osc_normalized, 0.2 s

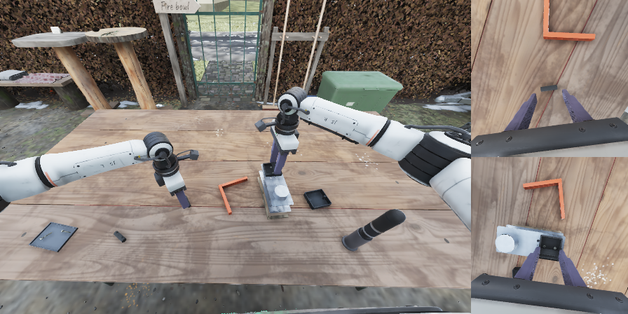R 545 -178 128, -2 0 -100, 100 5 -2, 48. L 470 183 52, 0 0 -100, -87 -49 0, 66. Base. Head -3 46. Camera 150 -4 592, 69 -4 -72, -5 -100 0

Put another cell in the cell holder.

[-0.002, 0.006, -0.018, 0.003, -0.014, 0.001, 0.33, 0.000, 0.000, 0.000, 0.000, 0.000, 0.000, -0.04, 0.000, 0.000, 0.000, 0.000, 0.000]
